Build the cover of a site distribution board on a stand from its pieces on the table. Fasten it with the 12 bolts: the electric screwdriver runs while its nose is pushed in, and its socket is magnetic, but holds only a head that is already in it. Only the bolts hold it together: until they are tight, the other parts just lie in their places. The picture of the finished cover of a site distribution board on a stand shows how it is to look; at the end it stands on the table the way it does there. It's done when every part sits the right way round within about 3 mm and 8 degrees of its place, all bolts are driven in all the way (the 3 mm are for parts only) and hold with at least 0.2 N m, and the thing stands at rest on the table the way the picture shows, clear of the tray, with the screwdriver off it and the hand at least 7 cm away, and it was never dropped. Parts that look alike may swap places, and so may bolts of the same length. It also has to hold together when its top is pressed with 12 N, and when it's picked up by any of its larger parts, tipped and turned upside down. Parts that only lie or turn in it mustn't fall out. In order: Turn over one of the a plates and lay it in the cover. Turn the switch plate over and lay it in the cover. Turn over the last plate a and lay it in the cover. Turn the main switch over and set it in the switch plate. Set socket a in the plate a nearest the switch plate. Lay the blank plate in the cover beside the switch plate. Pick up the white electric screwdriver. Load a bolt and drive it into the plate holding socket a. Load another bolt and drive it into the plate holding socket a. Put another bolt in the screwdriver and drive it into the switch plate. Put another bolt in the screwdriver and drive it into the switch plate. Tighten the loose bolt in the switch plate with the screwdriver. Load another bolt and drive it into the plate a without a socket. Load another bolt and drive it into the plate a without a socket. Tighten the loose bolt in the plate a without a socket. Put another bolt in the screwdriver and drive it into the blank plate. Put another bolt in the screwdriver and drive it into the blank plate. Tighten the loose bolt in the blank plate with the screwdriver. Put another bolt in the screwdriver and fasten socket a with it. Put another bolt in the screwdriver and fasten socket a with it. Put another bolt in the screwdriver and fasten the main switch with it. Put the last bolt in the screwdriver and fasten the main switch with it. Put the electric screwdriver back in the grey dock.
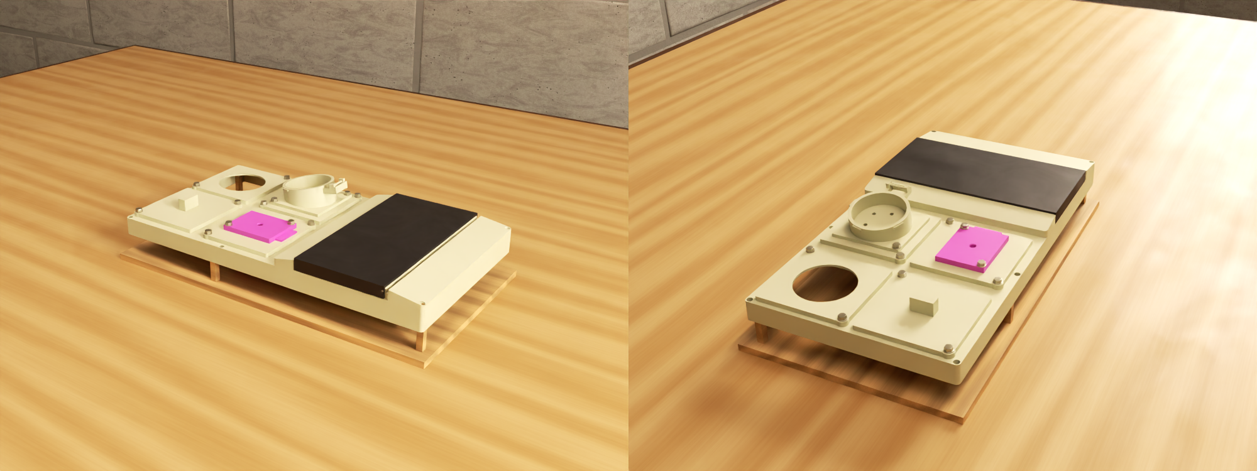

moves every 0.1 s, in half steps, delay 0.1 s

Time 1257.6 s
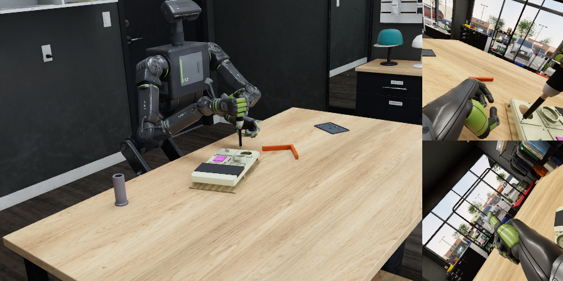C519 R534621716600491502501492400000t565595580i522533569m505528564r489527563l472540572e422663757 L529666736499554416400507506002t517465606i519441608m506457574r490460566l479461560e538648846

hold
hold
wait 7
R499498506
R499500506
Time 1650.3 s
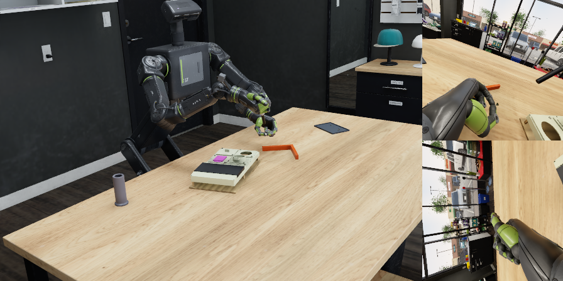C519 R552609685596474493512563423000t555600578i522532565m505528563r489527562l472538571e442638738 L548667739490558419401505516000t518461606i519449608m506456567r490459560l479459554e545649856

Li501503498
Lt500498499
hold
hold
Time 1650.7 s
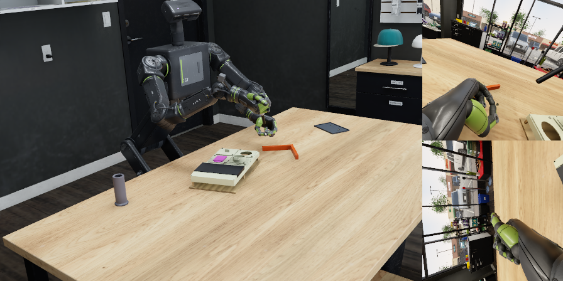C519 R552609685596474493512563423000t555600578i522532565m505528563r489527562l472538571e442638739 L548667739490558419401505516000t518461606i520449608m506456567r490459560l479459554e545649856

hold
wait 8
Lt501497499
hold
hold
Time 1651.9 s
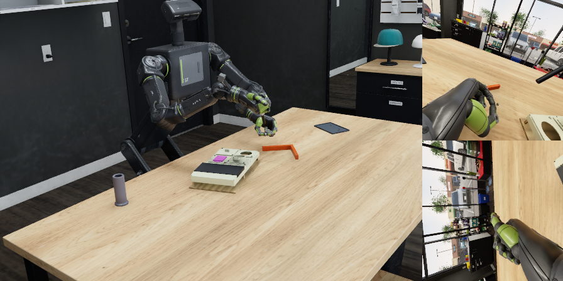C519 R552609685596474493512563423000t555600578i522532565m505528563r489527562l472538571e442638738 L548667739490558419401505516000t518461606i520449608m506456567r490459560l479459554e545649856

hold
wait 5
R499498506
R500500512 L499498503498496497500i500503499
R503508520 L499498503499492494500
